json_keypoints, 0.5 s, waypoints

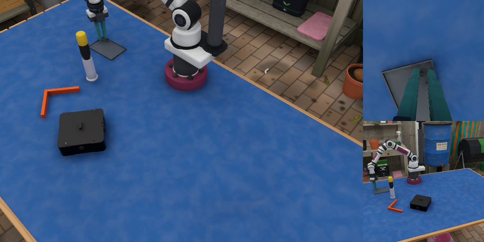R 78 -437 26, 0 -1 -100, -96 27 0, 13. Camera 776 697 961, -47 -44 -77, -68 73 0
{"arm": {"points": [77.9, -436.7, 145.5, 94.0, -441.8, 25.5, 62.2, -432.9, 25.5]}}

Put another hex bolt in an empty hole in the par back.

{"arm": {"points": [79.2, -438.2, 144.0, 94.1, -441.7, 24.0, 64.8, -435.9, 23.9]}}
